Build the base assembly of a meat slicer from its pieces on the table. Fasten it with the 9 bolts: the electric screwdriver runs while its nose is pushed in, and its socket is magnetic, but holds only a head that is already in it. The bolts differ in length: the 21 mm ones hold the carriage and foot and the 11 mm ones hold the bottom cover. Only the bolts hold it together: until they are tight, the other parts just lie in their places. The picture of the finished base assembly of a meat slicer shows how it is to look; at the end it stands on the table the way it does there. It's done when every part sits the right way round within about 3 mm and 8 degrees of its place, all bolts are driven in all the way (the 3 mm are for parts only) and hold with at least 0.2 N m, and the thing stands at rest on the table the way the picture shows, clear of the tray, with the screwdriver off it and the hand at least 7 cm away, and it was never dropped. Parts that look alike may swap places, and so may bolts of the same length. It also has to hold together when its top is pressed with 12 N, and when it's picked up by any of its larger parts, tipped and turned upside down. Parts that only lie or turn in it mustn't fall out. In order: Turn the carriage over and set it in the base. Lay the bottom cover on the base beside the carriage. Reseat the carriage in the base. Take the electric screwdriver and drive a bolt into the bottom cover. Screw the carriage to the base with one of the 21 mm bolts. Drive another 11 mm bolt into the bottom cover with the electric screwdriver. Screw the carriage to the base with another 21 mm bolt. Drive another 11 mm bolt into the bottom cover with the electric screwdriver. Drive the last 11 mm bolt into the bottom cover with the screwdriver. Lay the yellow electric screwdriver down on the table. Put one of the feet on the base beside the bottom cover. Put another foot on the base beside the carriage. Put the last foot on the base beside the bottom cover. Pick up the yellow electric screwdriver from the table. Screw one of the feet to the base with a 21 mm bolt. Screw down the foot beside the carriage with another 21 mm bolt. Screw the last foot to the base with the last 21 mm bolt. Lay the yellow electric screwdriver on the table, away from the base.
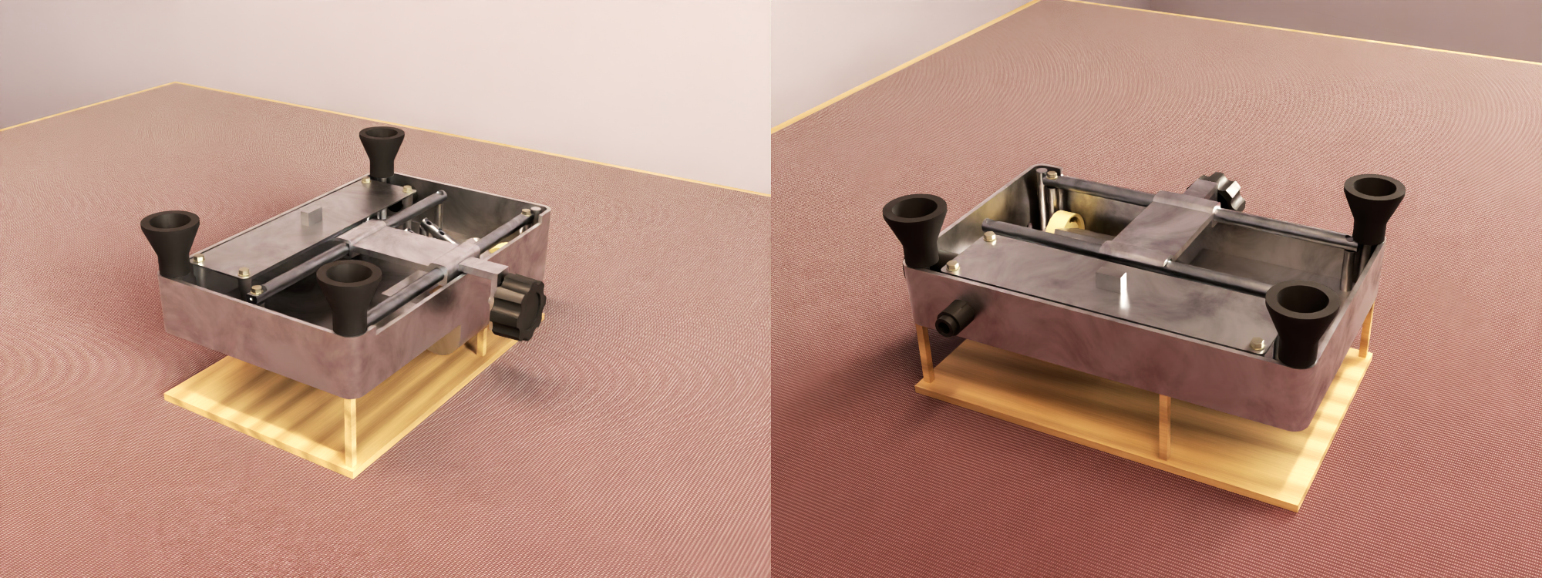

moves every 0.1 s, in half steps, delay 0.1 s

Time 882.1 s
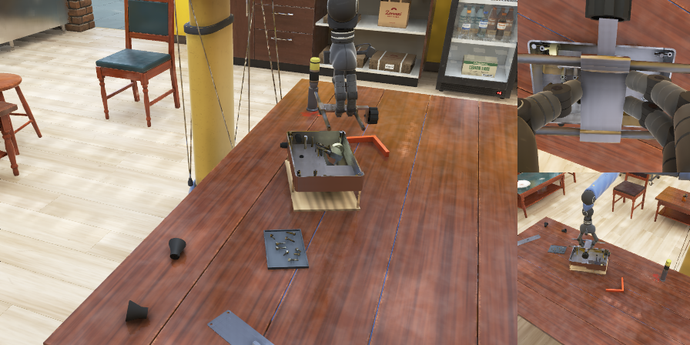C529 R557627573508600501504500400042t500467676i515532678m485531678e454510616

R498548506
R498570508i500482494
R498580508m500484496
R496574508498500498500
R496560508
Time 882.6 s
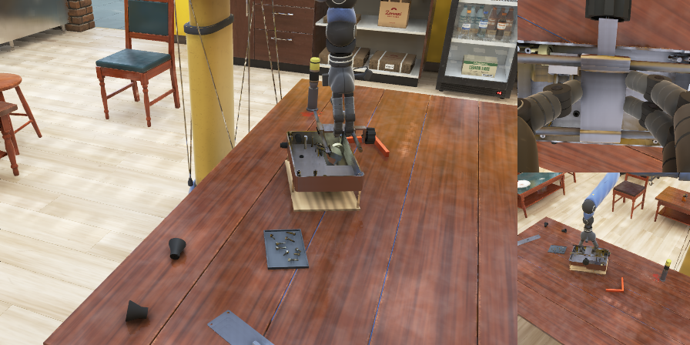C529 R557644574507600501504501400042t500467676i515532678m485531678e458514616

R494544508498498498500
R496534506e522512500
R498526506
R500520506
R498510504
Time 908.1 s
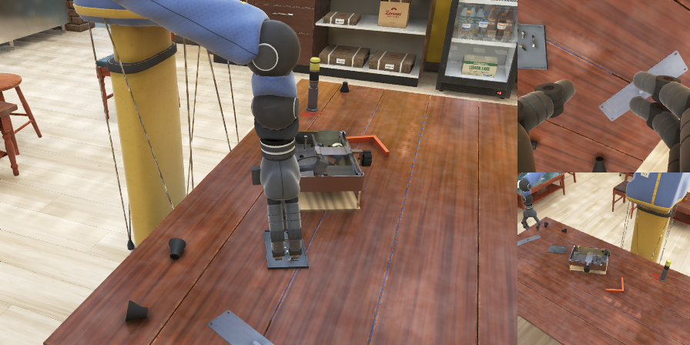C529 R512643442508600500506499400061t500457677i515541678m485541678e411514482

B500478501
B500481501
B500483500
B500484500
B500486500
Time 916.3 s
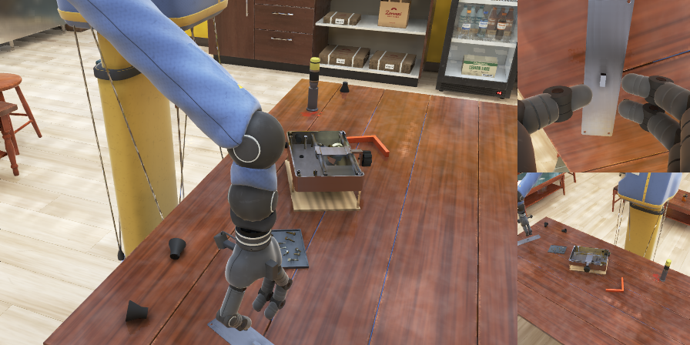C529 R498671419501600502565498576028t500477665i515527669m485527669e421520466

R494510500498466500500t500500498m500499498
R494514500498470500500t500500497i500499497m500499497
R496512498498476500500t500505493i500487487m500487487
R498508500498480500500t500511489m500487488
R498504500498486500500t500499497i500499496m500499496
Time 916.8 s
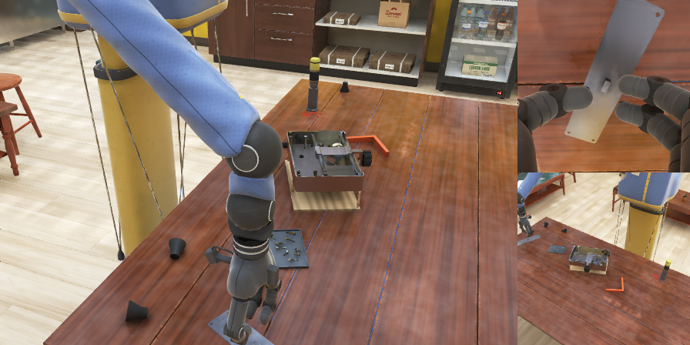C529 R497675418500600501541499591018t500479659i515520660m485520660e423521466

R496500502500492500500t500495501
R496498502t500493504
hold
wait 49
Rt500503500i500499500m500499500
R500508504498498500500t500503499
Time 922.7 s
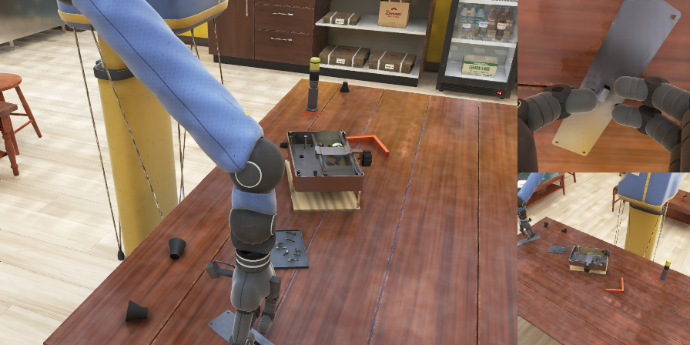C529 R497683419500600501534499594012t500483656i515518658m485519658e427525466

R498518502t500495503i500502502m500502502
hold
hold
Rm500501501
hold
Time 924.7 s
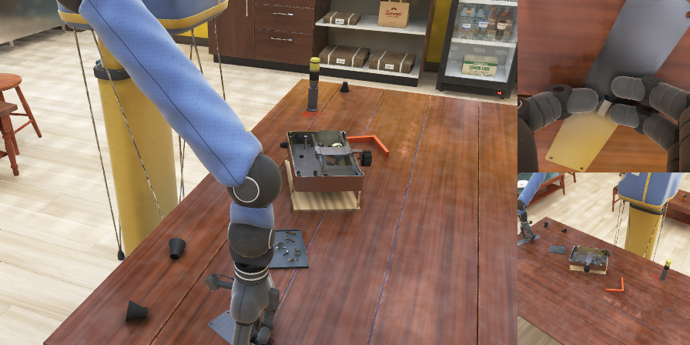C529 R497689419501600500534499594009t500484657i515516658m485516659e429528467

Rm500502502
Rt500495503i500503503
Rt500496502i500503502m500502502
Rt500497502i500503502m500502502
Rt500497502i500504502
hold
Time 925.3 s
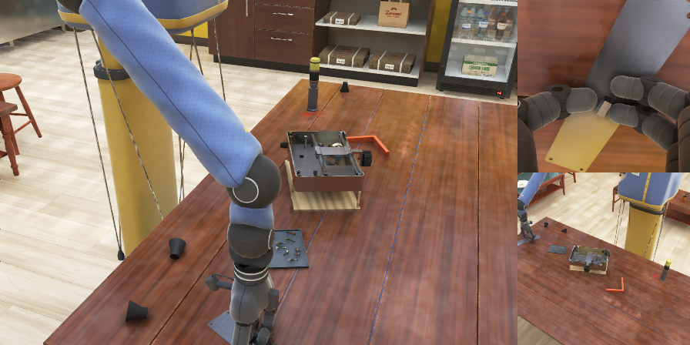C529 R497689419501600500534499594012t500481658i515517660m485516660e429528467

Rm500502501
Rt500501500i500500501m500499500
Rt500504499i500497499m500497499
Rt500507497i500495498m500495498
Rt500507496i500494497m500494497
Ri500495498
Rt500503499m500496499
Ri500498500
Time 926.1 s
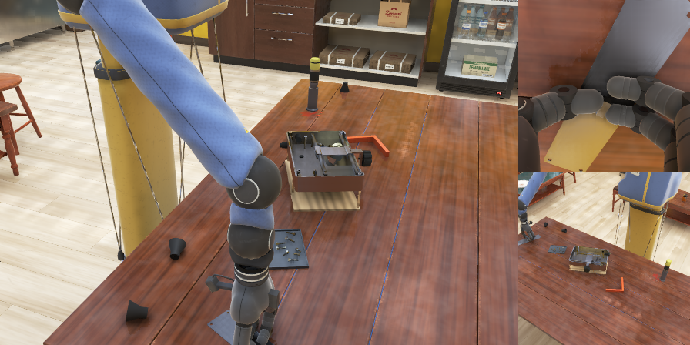C529 R497690419501600500534499594001t500488655i515512657m485513658e429529467

Rt500503500i500498500m500496499
R498496502t500503499i500498500m500495498
Rt500504499i500498500m500494498
Ri500498500
hold
Rt500504498m500493497
Ri500499500
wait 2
Rm500492497
hold
Rt500505498
hold
Ri500499500
hold
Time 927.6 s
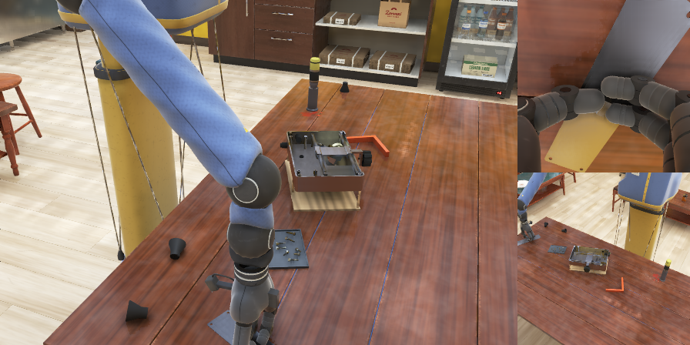C529 R497689419501600500534499594000t500489657i515506657m485513660e429528467

hold
hold
hold
hold
hold
hold
hold
hold
hold
hold
hold
hold
hold
hold
hold
Rm500491497
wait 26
R498492502
R498484502
R498474502t500506497i500499500m500491495
R498466502
R496454502
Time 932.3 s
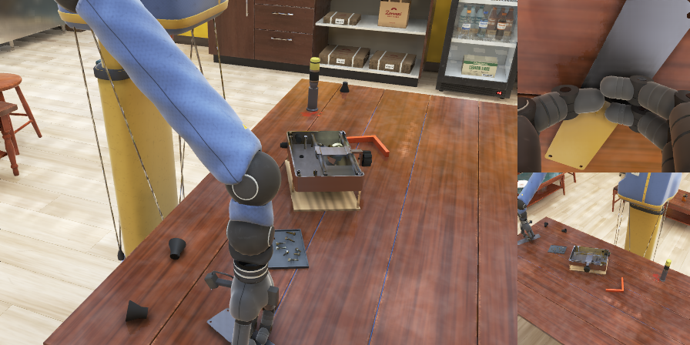C529 R497687418501600500534499594000t500489658i515506657m485512661e427527467

R498442502
R498424502e484468496
R496408504
R496402504
R496408506
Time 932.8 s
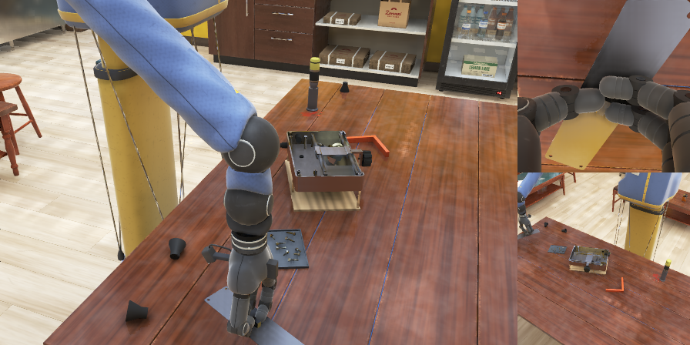C529 R496670418501600500534500594000t500489658i515505657m485512661e419518465

R496420504
R498434502
R500448502
R502458502
R502474504
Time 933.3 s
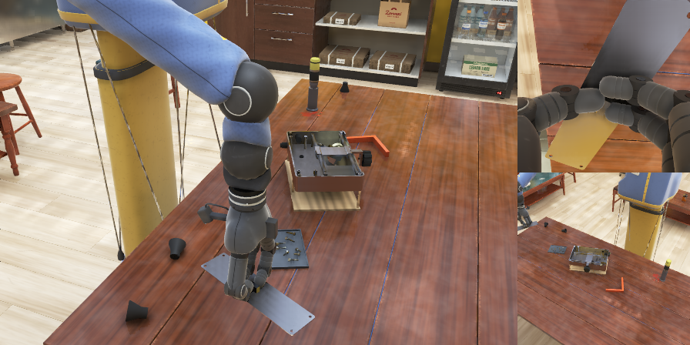C529 R496651419501600500534499594000t500489658i515505657m485512661e410512465

R498488504
hold
hold
hold
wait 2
B500502500
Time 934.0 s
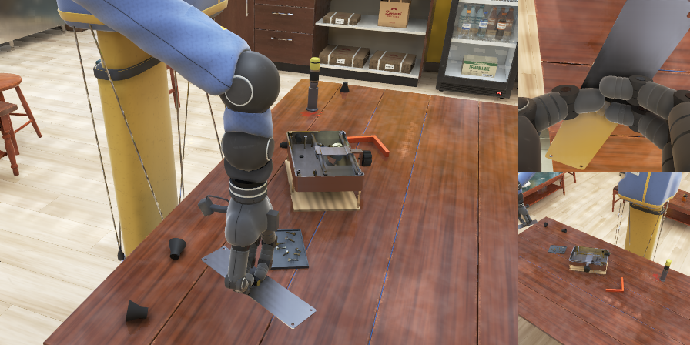C529 R496648419501600500534499594000t500489658i515505657m485512661e409511465

B500508500
R500494504 B500516500
B500525500
B501534500
B501542500
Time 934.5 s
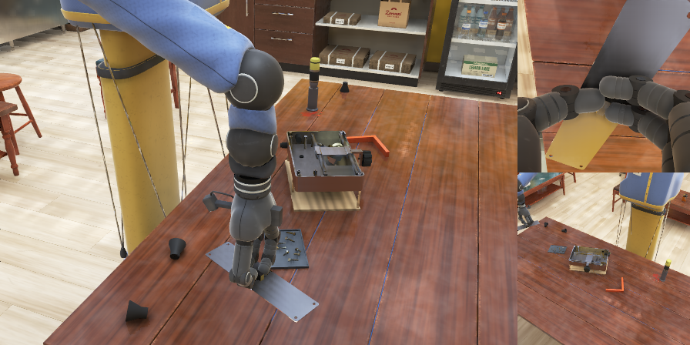C529 R498649424501600501534499594000t500489658i515505657m485512661e411511471

B501549500
B500555500
B500561500
B501565500
B501568500
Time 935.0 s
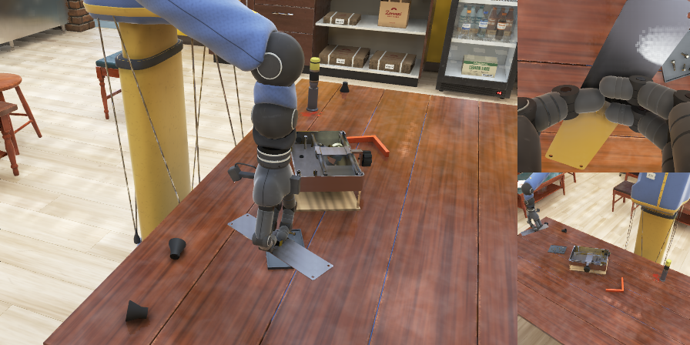C529 R508648450501600500534499594000t500489658i515505657m485512661e421511497

B501570500
B501571501
B501570500
B501568500
B501566500
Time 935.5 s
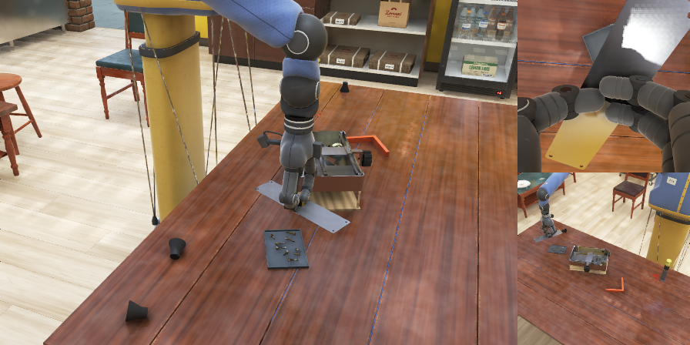C529 R521648486501600500534499594000t500489658i515505657m485512661e434511532

B501562500
B501557500
B500551500
B500544500
B500536501
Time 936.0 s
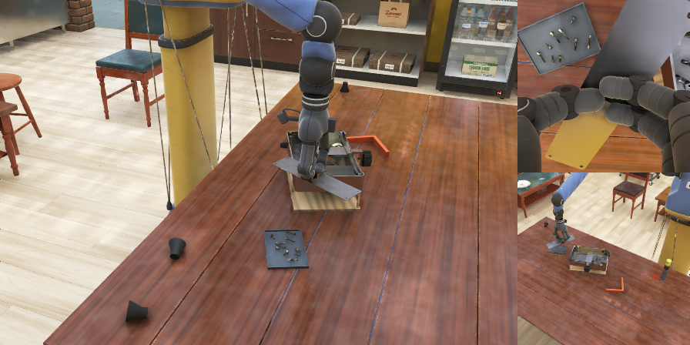C529 R532648516501600500534500594000t500489658i515505657m485512661e446511562

B501528500
B501519500
B500510500
hold
hold
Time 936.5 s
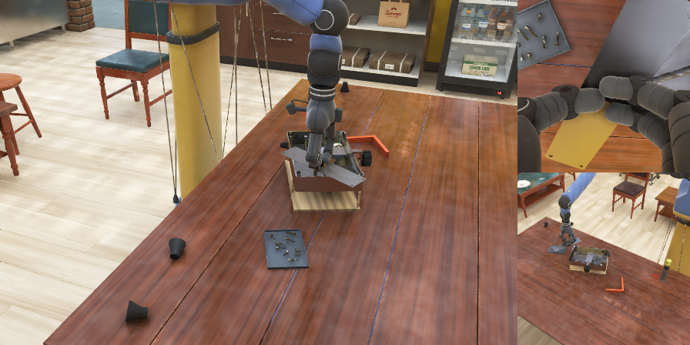C529 R537648528501600500534500594000t500489658i515505657m485512661e451511575

hold
hold
hold
hold
hold
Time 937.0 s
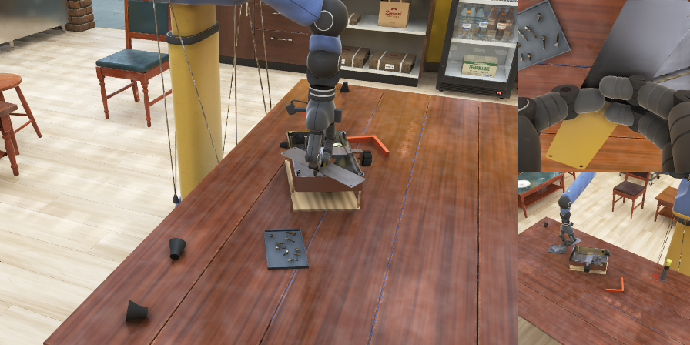C529 R537648528501600500534499594000t500489658i515505657m485512661e450511575

hold
hold
hold
hold
hold
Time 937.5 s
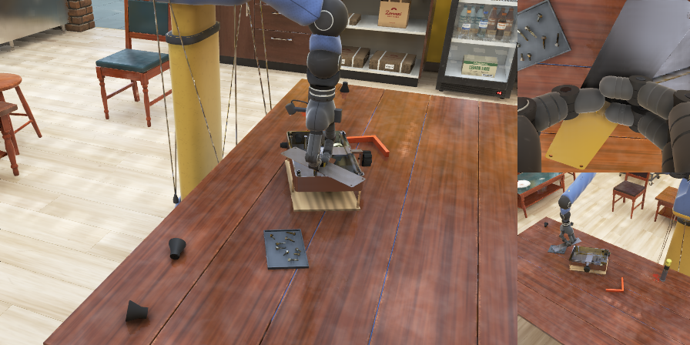C529 R537648528501600500534499594000t500489658i515505657m485512661e450511575

hold
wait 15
R498492512500504500500
R494488530500512500500
R492482550500522500500
R491478568500530500500
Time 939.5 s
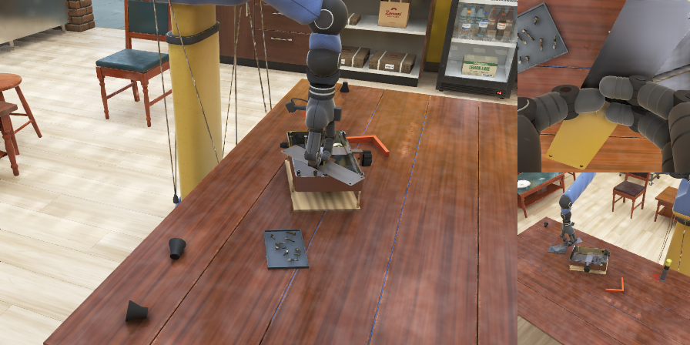C529 R537648531501600500538499593000t500489658i515505657m485512661e449511575

R493478580500534500500
R491478584500536500500
R489480584500536500500
R483488582500536500500
R483494582502536500500
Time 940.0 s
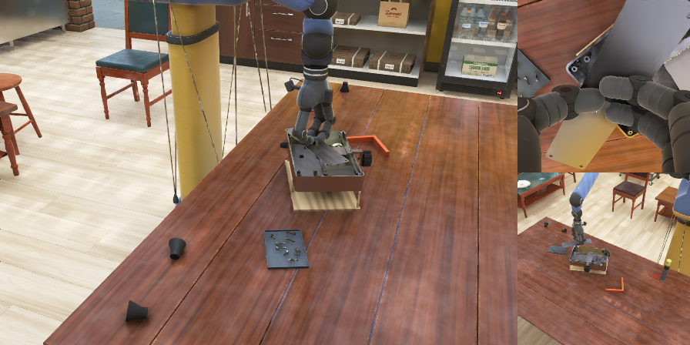C529 R534643551501600499565500576000t500489658i515505657m485512661e438510576

R483494578502534498500
R485496572502532500500
R487500564502526500500
R492504552502522500500
R494502538500516500500
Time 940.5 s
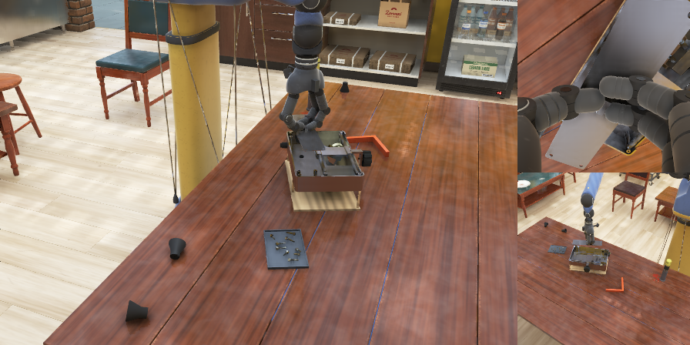C529 R530643570501600499585500553000t500489658i515505657m485512661e432510577

R496500524500510500500
R498498514
hold
hold
hold
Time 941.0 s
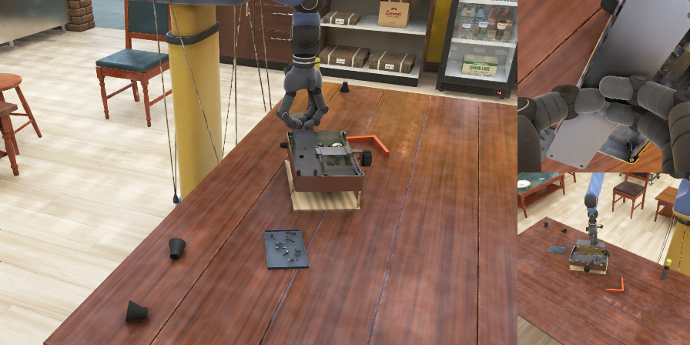C529 R530644576500600499589500546000t500489658i515505657m485512661e432510577

hold
hold
hold
R498496502
hold
Rm500490495
hold
hold
Ri500499500
hold
hold
Rm500490494
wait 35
R500506502
R502526500
R504542500498500498500
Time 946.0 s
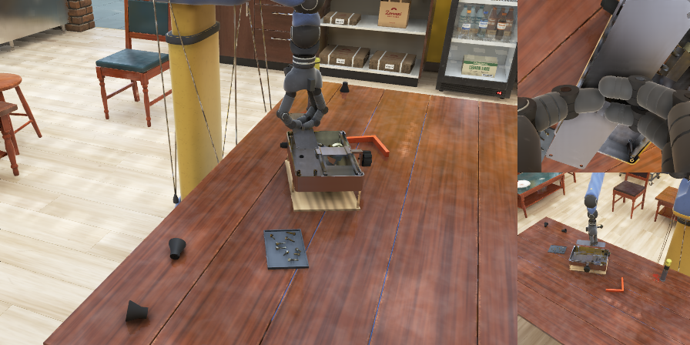C529 R530645576500600499589500546000t500489658i515505657m485512661e432511577

R506548502e526506496
R504546502498498498500
R502536502
R498526504498500498500
R498518502
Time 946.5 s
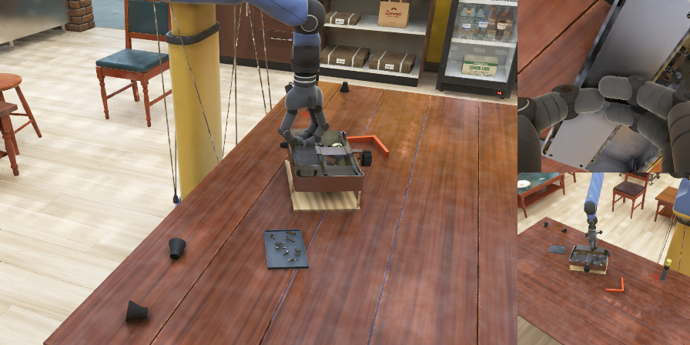C529 R531658575501600498588500547000t500489658i515505657m485512661e438513576

R498510500
hold
hold
R498496504
hold
hold
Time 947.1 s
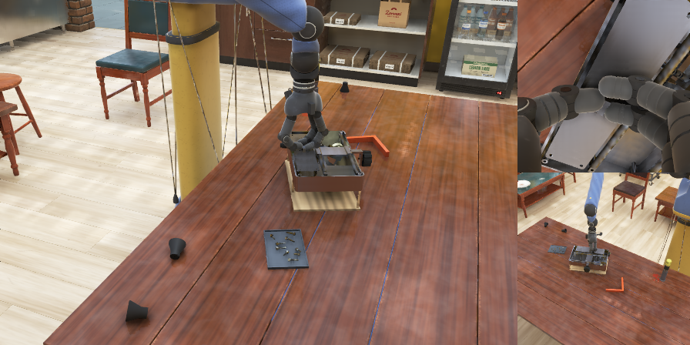C529 R531661575502600498589500546000t500489658i515505657m485512661e439514576

hold
hold
hold
hold
hold
hold
hold
hold
hold
hold
hold
hold
hold
Rt500506497
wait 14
R498496506498500500500
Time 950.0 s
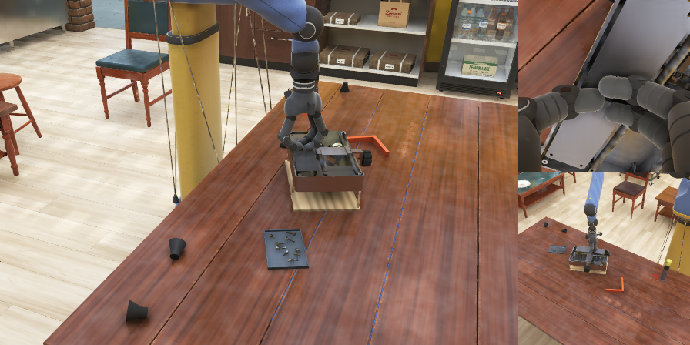C529 R531661575502600498589499546000t500489658i515505657m485512661e439514576

R498496510496502500500
hold
hold
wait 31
R496498502
R496500502
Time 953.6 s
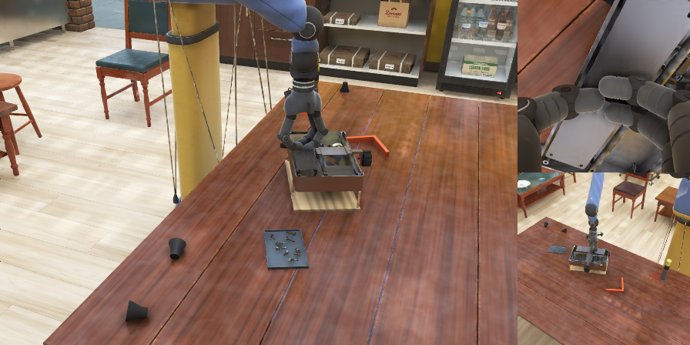C529 R531661576502600496589500546000t500489658i515505657m485512661e439514576

R496502502
R498502502
hold
Rt500507497m500492497
hold
Rt500506496
R500496502t500506496
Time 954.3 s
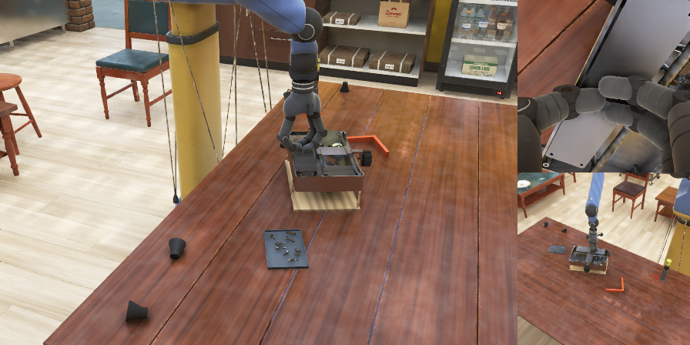C529 R530662576502600496589500546000t500490658i515504657m485512661e439514576

Rm500491496
Rt500507496i500499500
R498500504
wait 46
R498498504
R498496504500498500500
R498496504
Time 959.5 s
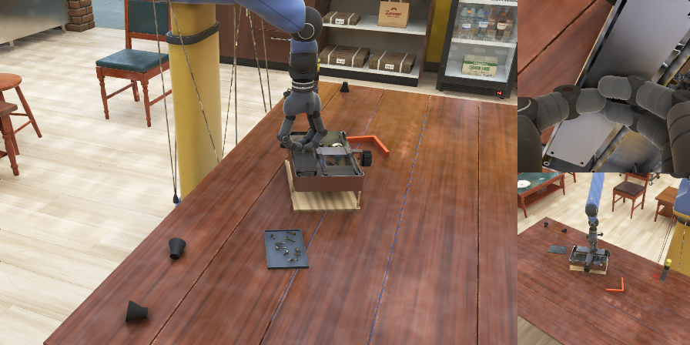C529 R530661576502600496589500546000t500491658i515504658m485512661e439514576

R498496504500498500500
R498500504
R498504504
R498508504500498502500
hold
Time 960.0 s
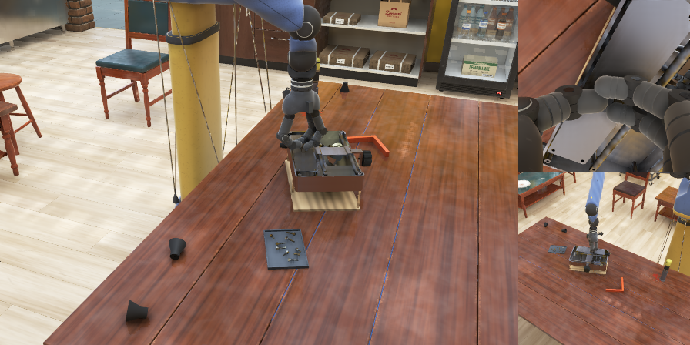C529 R530661576503600496588500547000t500492656i515501657m485514661e438513576

hold
hold
hold
Ri500501500
hold
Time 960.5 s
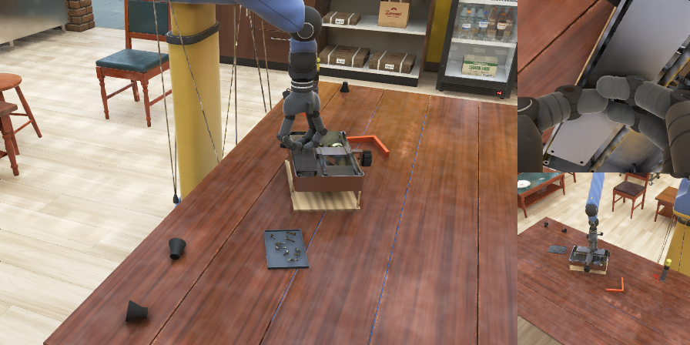C529 R530661576502600496588500547000t500492657i515503657m485513662e438514576

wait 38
R498500504
R498498504
hold
R498498502
R498498502500498500500
R498500502
R498502502
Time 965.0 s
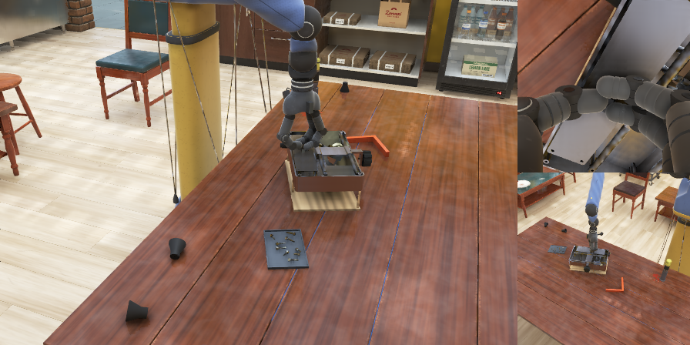C529 R530661576502600496588500548000t500492657i515503657m485513662e438514576

R498504502
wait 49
R498500500
hold
R498498500500498502500
hold
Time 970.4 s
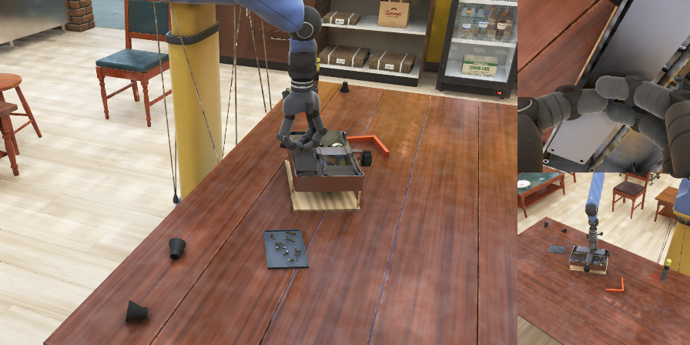C529 R530661575502600496588500548000t500492657i515501657m485514661e438514576

R498500502
R498502502498498500500
R498504502
R498506502
hold
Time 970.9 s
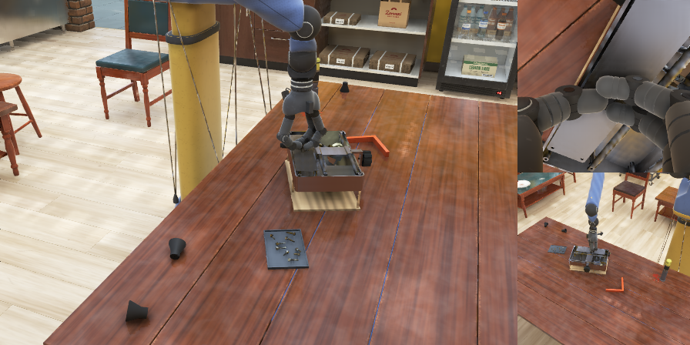C529 R530661575502600495587500549000t500492657i515502657m485514661e438514576

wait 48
Rt500503498m500494498
Rt500499500m500499500
Rt500498500i500502500m500501500
Rt500497500i500503500m500503500
R498498504t500494500i500509501m500505499
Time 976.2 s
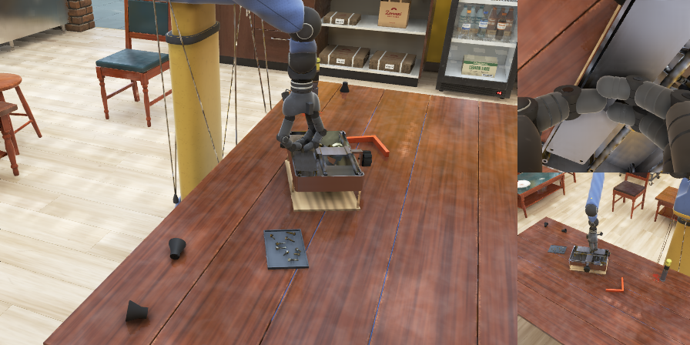C529 R530662575502600495587501550000t500491657i515503657m485515662e438514576

Rt500492501i500512502m500507499
Ri500511502m500506499
Rt500496501i500507502m500500499
Rt500498501
Rm500497500
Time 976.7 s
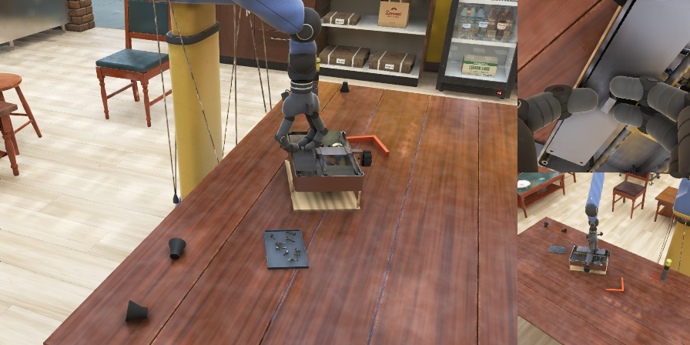C529 R530662575502600495587501550013t500483658i515516659m485521660e438514576

R498496502t500495501i500505501m500502500
R498492502
Rt500496500
Ri500502500
hold
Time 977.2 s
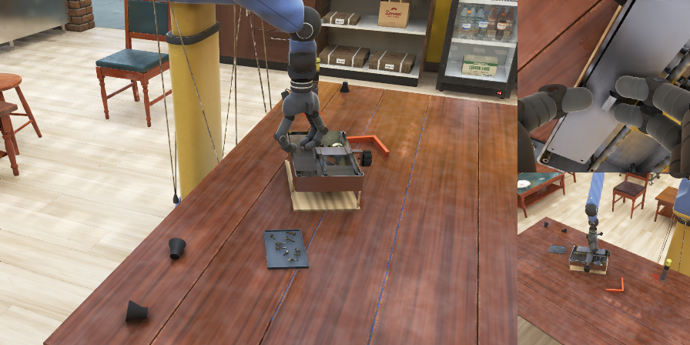C529 R530661575502600495587501550021t500477659i515521660m485521660e438514576

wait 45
R498496504502502500500t500501500
R500496508506504502500t500503499i500498499m500498499
R500496512508508504500t500505498i500496498m500496498
R502496510t500507497i500495498m500495498
Ri500496498m500495498
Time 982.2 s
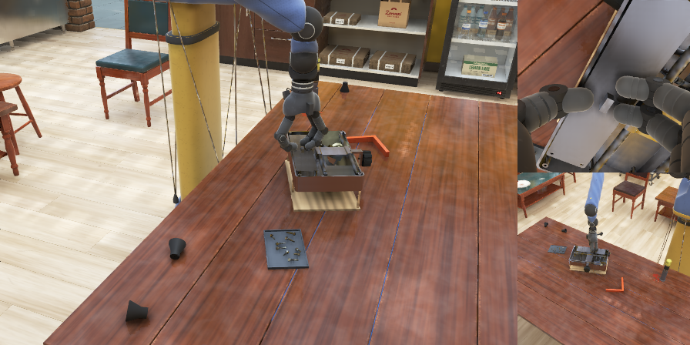C529 R530661576500600499588500547018t500479658i515520659m485520659e439514576

Ri500497499m500497499
Rt500496503i500502502m500502502
hold
hold
Rt500500501i500499501m500499501
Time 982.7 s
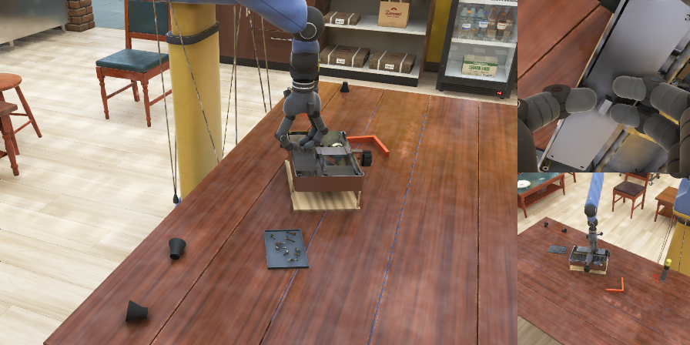C529 R530661577500600500589500546015t500481658i515518660m485518660e439514576

R498500502t500502499i500499499m500499499
R500504502502502500500t500501500i500499500m500499500
R500506502i500499500m500499500
R502504500
R500504500
